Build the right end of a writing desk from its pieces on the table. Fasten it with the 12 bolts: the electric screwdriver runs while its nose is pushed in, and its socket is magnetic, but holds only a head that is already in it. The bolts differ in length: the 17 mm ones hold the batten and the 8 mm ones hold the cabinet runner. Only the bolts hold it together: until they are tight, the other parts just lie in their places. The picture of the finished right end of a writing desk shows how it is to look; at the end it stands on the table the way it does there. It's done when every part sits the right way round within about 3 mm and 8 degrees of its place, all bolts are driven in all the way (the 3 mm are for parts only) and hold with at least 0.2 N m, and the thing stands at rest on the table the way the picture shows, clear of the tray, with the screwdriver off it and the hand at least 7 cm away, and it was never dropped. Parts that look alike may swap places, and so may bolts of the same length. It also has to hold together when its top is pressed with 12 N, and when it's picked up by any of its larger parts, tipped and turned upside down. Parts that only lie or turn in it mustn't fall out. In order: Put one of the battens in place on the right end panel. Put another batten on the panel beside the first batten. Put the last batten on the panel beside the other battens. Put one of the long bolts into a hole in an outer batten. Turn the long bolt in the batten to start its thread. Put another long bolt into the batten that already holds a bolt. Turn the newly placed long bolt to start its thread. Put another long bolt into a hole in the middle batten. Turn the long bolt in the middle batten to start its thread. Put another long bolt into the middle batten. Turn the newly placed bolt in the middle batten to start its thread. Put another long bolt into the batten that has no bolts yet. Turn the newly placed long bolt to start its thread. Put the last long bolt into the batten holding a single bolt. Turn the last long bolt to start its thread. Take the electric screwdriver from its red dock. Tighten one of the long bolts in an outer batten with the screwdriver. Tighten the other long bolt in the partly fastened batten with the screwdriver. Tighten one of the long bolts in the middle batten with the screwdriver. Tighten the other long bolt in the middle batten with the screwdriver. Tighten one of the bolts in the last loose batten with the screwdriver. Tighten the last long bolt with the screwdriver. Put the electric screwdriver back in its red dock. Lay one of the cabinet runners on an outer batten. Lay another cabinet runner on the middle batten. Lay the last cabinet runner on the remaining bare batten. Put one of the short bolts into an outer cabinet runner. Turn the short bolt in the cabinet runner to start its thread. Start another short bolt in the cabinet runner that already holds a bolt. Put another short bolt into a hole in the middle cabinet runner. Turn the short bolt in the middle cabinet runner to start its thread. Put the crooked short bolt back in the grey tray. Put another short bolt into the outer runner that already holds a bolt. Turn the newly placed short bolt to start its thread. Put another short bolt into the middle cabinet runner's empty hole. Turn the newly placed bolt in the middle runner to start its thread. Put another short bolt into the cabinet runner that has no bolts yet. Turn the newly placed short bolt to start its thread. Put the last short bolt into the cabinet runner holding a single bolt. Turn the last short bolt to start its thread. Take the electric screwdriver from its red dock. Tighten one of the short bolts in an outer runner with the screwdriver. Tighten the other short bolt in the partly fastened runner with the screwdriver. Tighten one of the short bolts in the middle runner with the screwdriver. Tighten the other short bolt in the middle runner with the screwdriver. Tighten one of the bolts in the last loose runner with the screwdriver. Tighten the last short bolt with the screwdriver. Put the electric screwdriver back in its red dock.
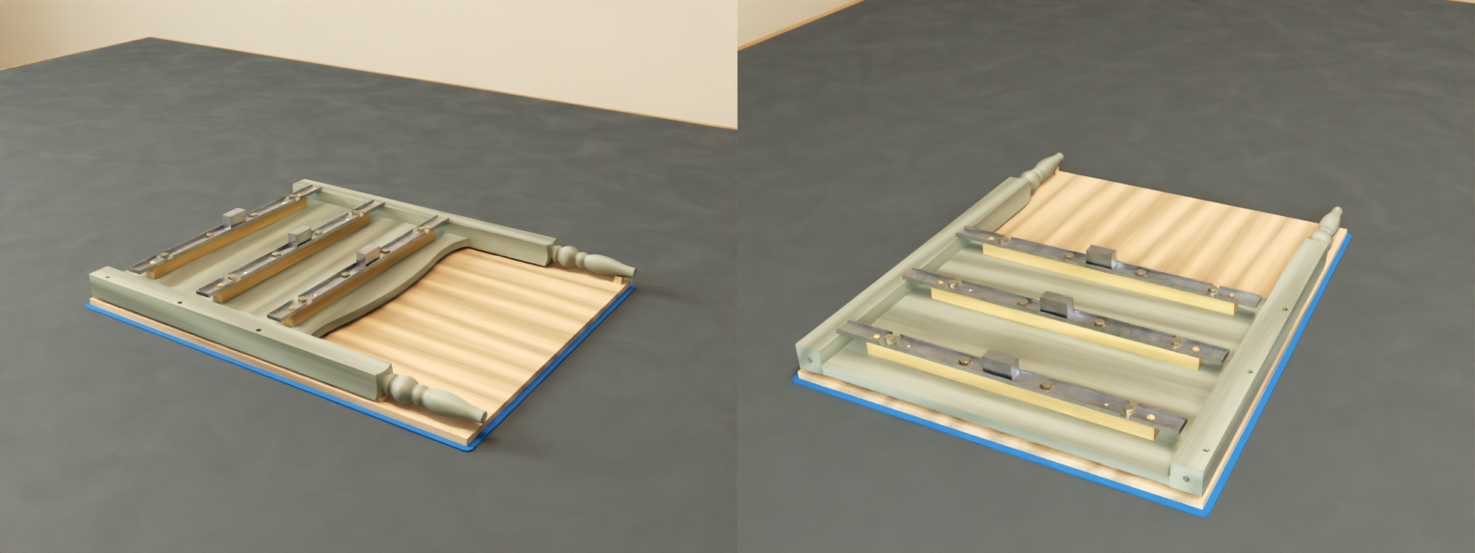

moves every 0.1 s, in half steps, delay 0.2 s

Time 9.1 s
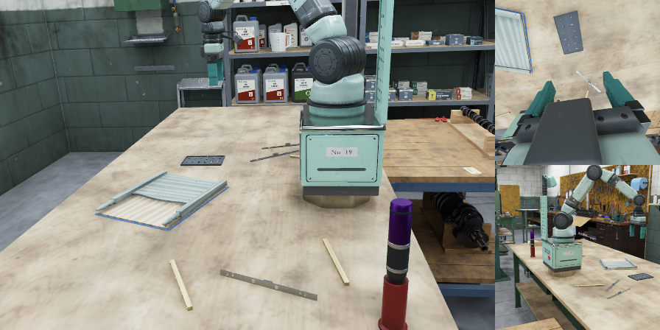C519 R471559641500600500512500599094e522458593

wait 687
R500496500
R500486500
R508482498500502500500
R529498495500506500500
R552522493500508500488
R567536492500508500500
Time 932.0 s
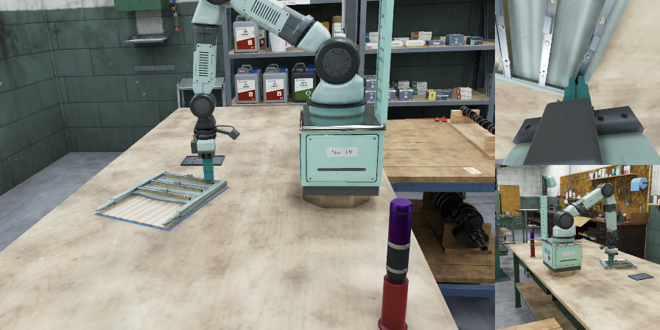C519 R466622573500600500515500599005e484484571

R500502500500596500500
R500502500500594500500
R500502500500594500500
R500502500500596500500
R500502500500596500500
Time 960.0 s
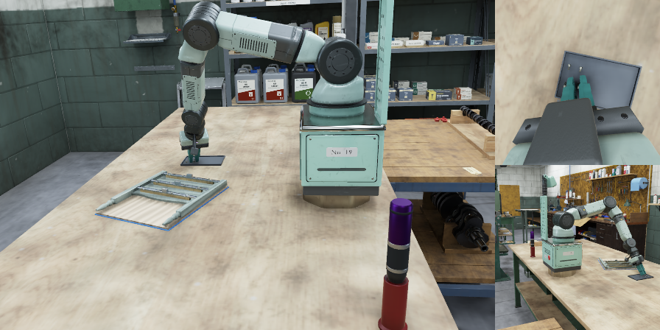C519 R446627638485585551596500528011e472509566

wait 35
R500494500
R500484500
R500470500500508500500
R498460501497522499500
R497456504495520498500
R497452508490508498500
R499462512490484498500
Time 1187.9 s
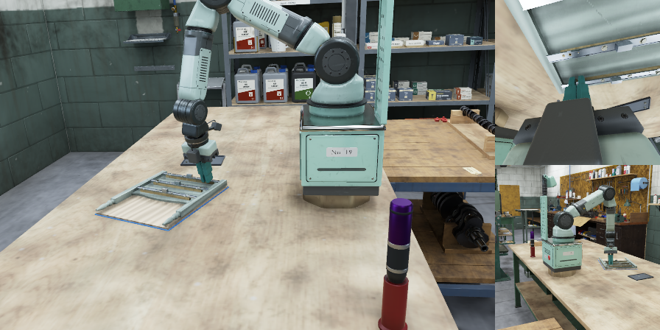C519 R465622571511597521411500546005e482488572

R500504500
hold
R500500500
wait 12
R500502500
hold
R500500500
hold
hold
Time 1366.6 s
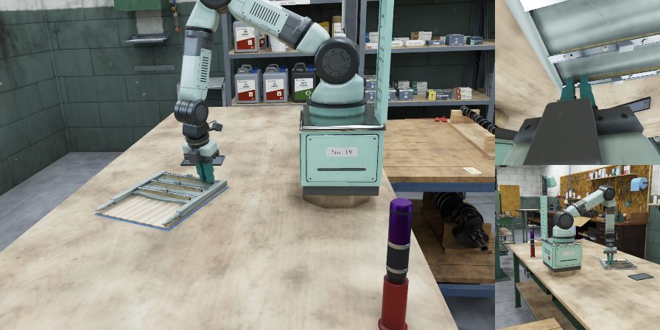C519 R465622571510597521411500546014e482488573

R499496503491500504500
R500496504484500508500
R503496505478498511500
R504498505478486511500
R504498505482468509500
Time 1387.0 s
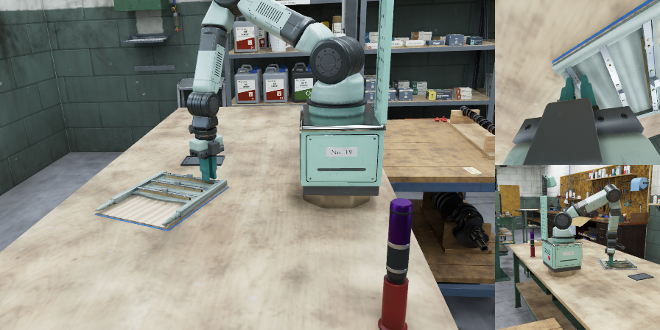C519 R466622573500600500427500432016e491489598

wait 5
R502500499
R503502501
hold
R500500500
hold
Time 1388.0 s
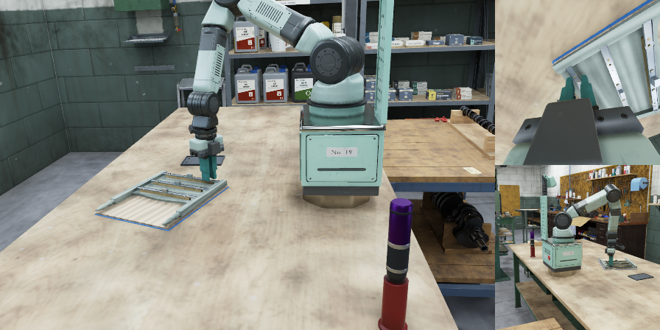C519 R466622573500600500427500432016e491489598

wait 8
R500500500500500500497
hold
R500500500500500500497
hold
R500500500500500500497
hold
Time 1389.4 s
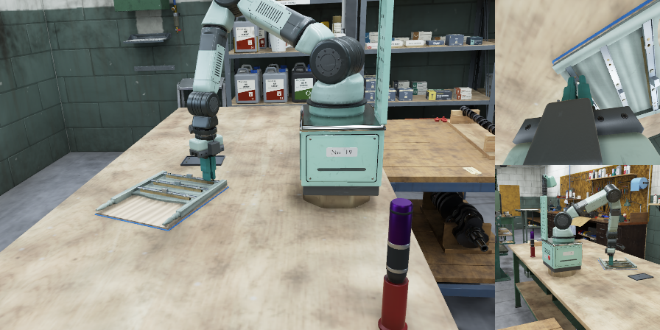C519 R466622573500600500427500432009e491489598

hold
hold
hold
R500500500500500500507
hold
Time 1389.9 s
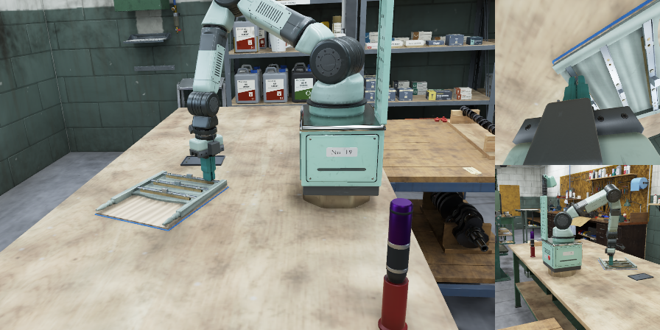C519 R466622573500600500427500432005e491489598

hold
hold
hold
hold
hold
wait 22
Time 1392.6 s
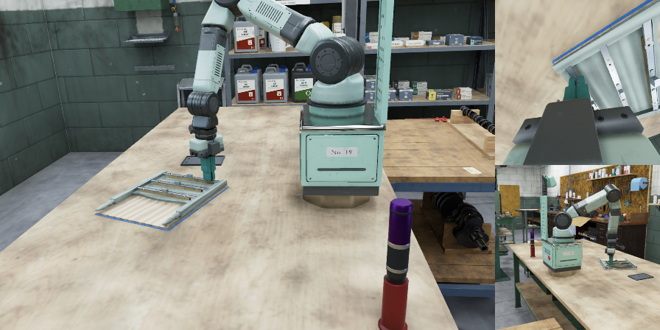C519 R466622573500600500427500432005e491489598

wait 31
R500498500
hold
R500498500
R501498502
R501496502
R498496501
R498494501
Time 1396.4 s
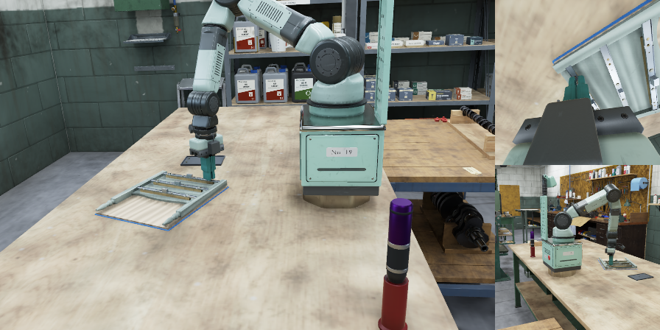C519 R466621574500600500427500432005e491489599

R498494501
R498494501
R499494503
R501494502500502500500
R500494500502506499500
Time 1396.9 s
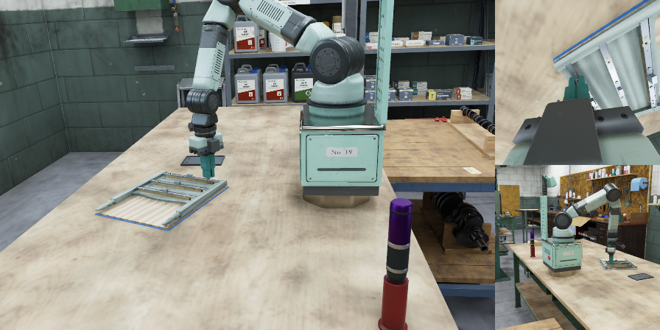C519 R465620574500600500427500432005e492488599

R499494498503514501500
R498496501504520500500
R498496501507524501500
R497498499507528501500
R499498498507532501500
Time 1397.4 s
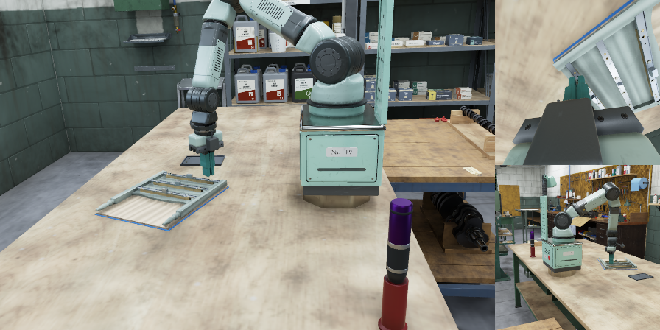C519 R465618574500600503419502441005e492486595

R499498498509534500500
R499496498510534502500
R500498500510534502500
R500498500509536500500
R500500500509536500500
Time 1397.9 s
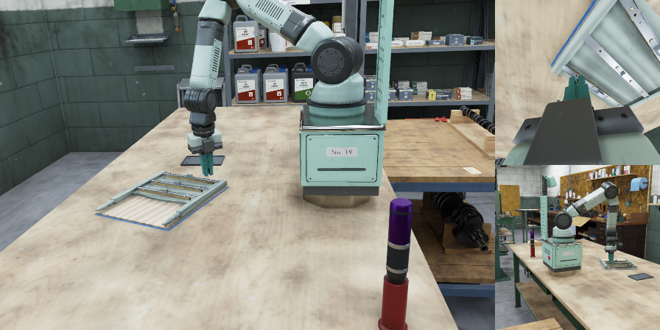C519 R465617574501599512404504471005e489484587

R499498498509534500500
R501498497510534502500e491502482
R501498497510534502500
R501500497509534500500
R499500498509534500500
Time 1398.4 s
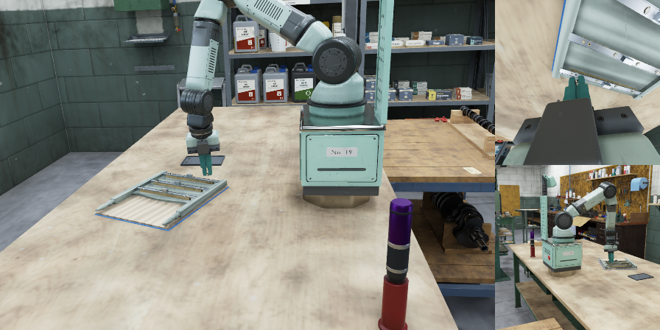C519 R465617573504598519400504501005e487484581

R500500496509532500500
R500500496507530501500
R499500498507528501500
R499500498505522502500
R501502497504518500500
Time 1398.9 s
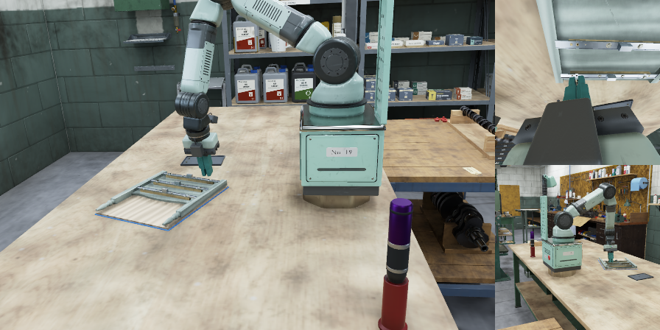C519 R465617573510597524405502531005e484485577

R501502497504514500500
R498500496503512501500
R497500495503508501500
R496502491
R496506491
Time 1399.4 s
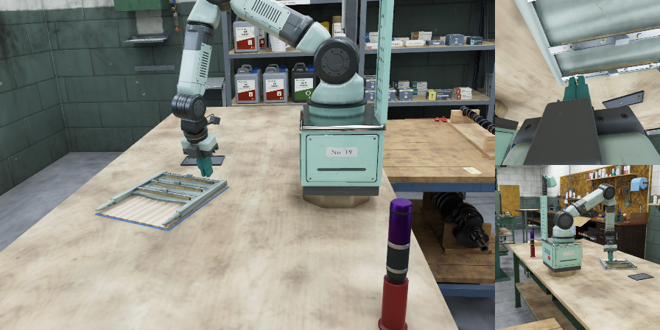C519 R465617572513596526411500545005e483486574

R497506495
R498504496
R499502498
hold
hold
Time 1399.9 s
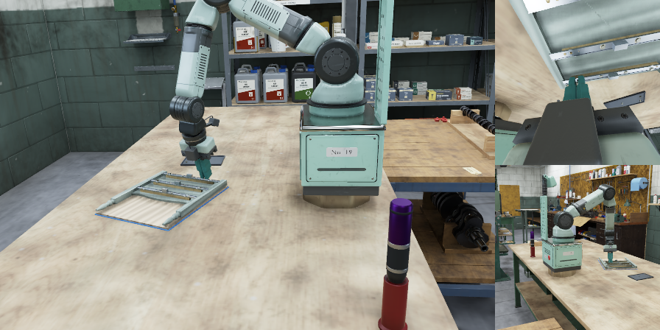C519 R464618570513595527411500545005e482487573

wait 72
R500500504
R503502510
R503504512
R503504510
R502504508
